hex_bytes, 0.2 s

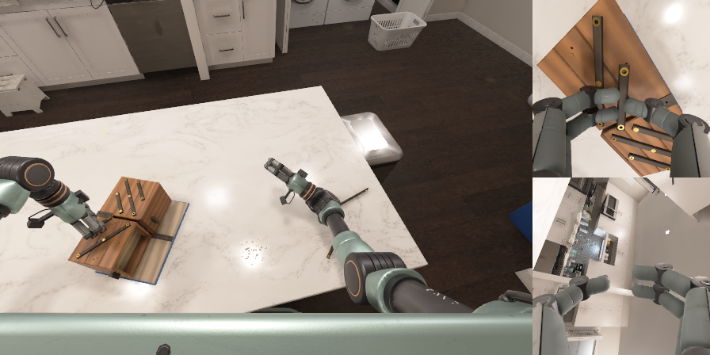R 2 599 463, -82 -31 49, -3 -82 -57, 22, tips 0 -20 130, 12 19 131, -12 19 131. L -474 623 251, 9 99 -9, -65 12 75, 4, tips 0 11 129, 12 -10 130, -12 -10 130. Base. Head 0 56. Camera 785, 0 83 56, 100 0 0

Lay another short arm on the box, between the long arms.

800800800800800800D2880080080080080080080080080080480D862800800800FE2800800800800800800800800800800800800800800
